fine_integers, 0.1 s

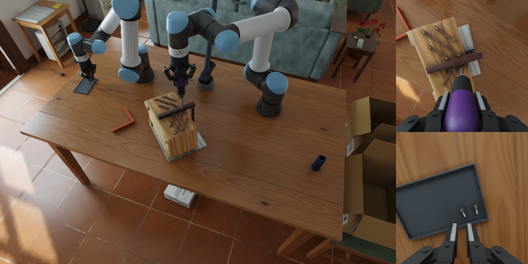R 237 -687 53, -1 0 -100, -98 18 1, 12. L 423 18 397, 0 0 -100, -50 87 0, 35. Camera 1204 375 1169, -57 -20 -80, -34 94 0
23720,-68657,5256,20069,-24109,-73,1200,42306,1785,39733,8154,-30330,39,3545

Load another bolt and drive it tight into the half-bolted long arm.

23637,-68713,4885,20106,-24049,72,1200,42302,1780,39860,8154,-30323,6,2570
